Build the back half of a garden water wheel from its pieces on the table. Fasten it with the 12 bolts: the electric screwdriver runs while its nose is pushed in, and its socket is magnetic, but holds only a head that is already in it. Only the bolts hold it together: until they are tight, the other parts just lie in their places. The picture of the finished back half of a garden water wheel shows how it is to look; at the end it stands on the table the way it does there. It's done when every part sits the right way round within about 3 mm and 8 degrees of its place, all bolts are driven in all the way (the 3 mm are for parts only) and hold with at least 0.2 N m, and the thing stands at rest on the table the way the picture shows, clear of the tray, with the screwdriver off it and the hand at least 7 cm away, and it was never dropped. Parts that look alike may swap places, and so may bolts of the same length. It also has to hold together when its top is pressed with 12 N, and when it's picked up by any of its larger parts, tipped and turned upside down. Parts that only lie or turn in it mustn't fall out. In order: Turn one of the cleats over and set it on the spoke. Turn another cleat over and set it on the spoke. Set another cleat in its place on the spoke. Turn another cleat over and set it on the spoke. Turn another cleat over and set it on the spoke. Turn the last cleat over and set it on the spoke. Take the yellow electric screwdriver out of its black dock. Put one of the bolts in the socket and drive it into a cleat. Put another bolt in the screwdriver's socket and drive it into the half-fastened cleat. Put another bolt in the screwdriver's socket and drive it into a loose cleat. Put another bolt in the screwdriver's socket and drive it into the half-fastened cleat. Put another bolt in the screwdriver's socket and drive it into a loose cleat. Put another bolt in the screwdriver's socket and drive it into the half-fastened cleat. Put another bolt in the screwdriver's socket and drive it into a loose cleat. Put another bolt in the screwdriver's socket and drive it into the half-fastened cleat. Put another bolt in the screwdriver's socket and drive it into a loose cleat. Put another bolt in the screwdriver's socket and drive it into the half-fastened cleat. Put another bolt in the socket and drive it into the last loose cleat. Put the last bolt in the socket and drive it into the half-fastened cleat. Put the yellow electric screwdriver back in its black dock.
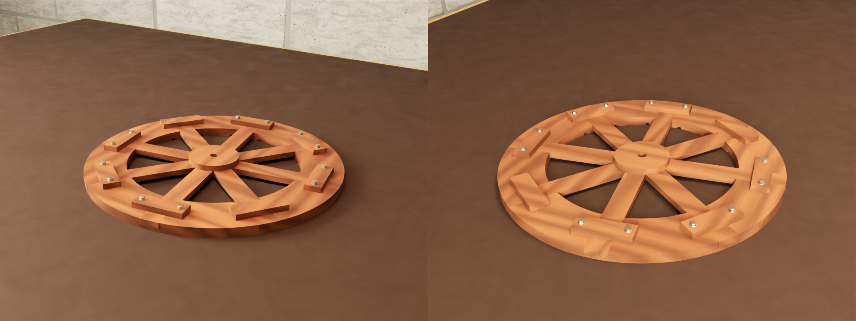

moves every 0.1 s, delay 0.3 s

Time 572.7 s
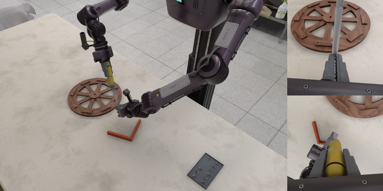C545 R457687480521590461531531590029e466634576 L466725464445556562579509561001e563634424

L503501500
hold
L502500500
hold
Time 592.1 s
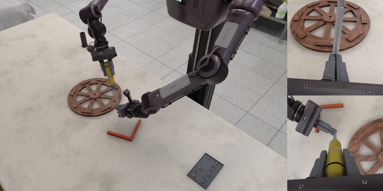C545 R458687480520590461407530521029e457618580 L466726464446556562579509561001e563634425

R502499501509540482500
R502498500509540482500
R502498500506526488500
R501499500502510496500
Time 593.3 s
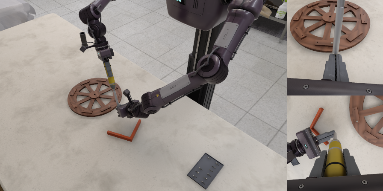C545 R458687480521590461465544583029e459622579 L466726464446556562579509561001e563634425

hold
hold
hold
hold
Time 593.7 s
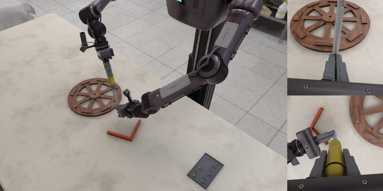C545 R458687480521590461465544583029e459622579 L466726464446556562579509561001e563634425

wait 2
R502498501
R502496501
R502497501501507497500
R501498500503517493500
R501500500506529488500
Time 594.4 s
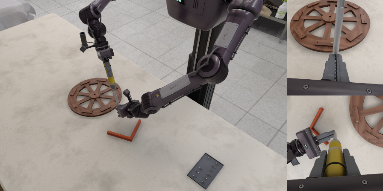C545 R458687480521590461465544583029e459622580 L466726464446556562579509561001e563634425

R501500500508537484500e501505496
R501499500507532486500
R502498498504520491500e508516493
R502498499502512495500e523536487
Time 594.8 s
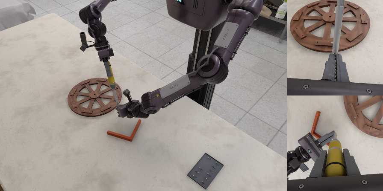C545 R457687480520590461500540592029e460623580 L466726464446556562579509561001e563634425

R502500501501507496500e526537486
R502501503500503498500
R501500501500501500500
Re500503495
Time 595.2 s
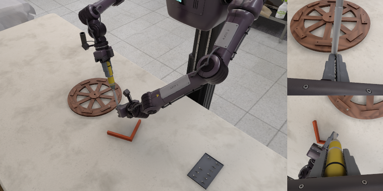C545 R457687480520589460531533589029e468634576 L466726464446556562579509561001e563634425

hold
hold
hold
hold
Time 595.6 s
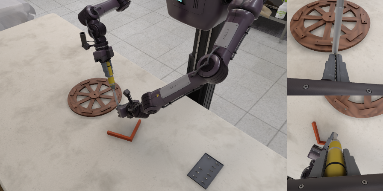C545 R457688480521589460533532589029e469636576 L466726464446557562579509561001e562634425

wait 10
R501497501
R501496502
R501496502
hold
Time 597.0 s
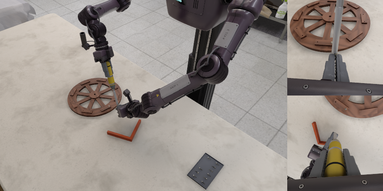C545 R457687480520589460533532589029e469636576 L466726464446557562579509561001e562634425

R501498501
hold
hold
hold
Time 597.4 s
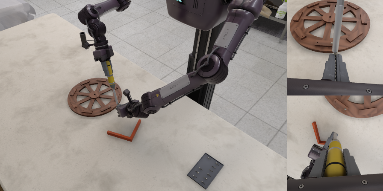C545 R457687481520589460533532589029e469636576 L466726464446556562579509561001e562634425

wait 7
L506498497500499498500
L511498492500497496500
L521497484500494492500
L531496477501491487500e522489476
L538496472501489484500
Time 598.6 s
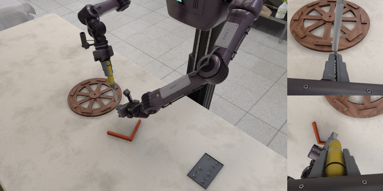C545 R457687481520589460533532589029e469635576 L467726463446558561578508562001e565634423

L542496471501488482500
L544496470501487482500
L546497469500487483500
L547498469499486483500
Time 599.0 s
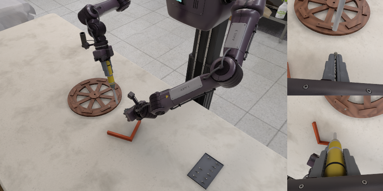C545 R457687481520589460533532589029e469636576 L481725452450568554568492573001e578628412

L547500468499485483500e527485487
L546501468499484484500
L545502469498484484500
L544504470497484485500
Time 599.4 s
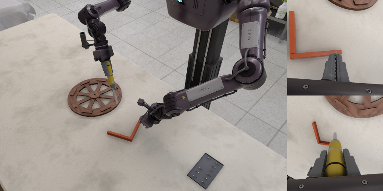C545 R457687481520589460533532589029e469636576 L501724438459580544547477585001e592622405

L543505470497484486500
L543506470497483486500
L542506470496482487500e516491498
L543508470495482488500
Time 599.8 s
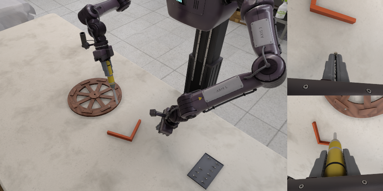C545 R457687481520589460533532589029e469636576 L520725424470590532518472594001e604618403

L544509470495482488500
L545511470494482489500
L544511469493482490500
L545512470493482490500e510496501
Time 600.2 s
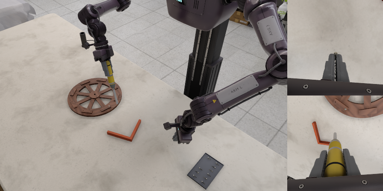C545 R457687481520589460533532589029e469636576 L539729411481596519486478597001e612614403

L543513472493482491500
L535513476494485493500
L527513482495488494500
L517512489497493496500
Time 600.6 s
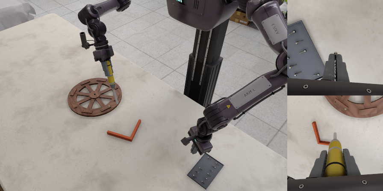C545 R457687481520589460533532589029e469636576 L559734397493600506457491590001e618613404

L507511496499497499500
L502509500
L501505501
L501502501
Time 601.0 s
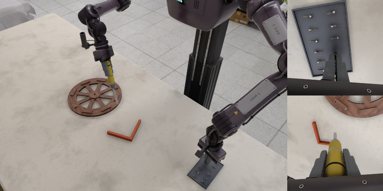C545 R457687481520589460533532589029e469636576 L569740390500600500444500583001e618615405

hold
hold
hold
hold
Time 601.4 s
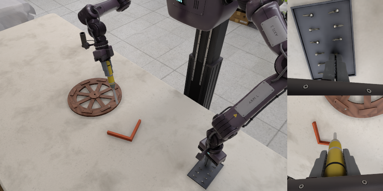C545 R457687481520589460533532589029e469636576 L569742390499600500444500583001e617616405

L500499501
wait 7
L501499501499500499515
L501499501499500499508
L500499501500500500500
hold
hold
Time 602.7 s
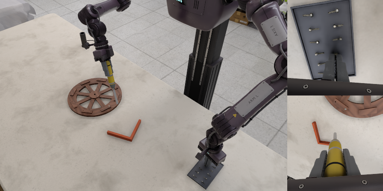C545 R457687481520589460533532589029e469636576 L569742390500600499444501583001e617616405

hold
hold
L501497501
L501494500
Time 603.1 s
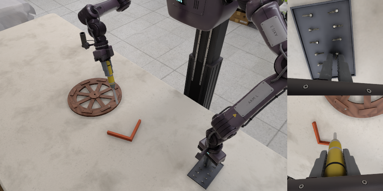C545 R457687481520589460533532589029e469636576 L569742390500600499444501583009e617616405

L500491500
L499490500
L498492499
hold
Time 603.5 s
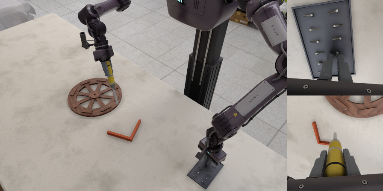C545 R457687481520589460533532589029e469636576 L569740390500600499444501583009e618615405

L500500501
L501502501
L501502501
hold
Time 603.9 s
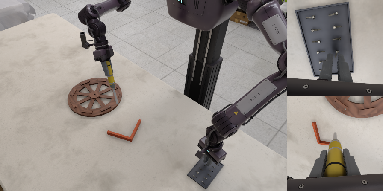C545 R457687481520589460533532589029e469636576 L568738389500600499443501583009e619614404

hold
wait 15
L501501502500504500500
L503504503500510500500
L503505503500509500500
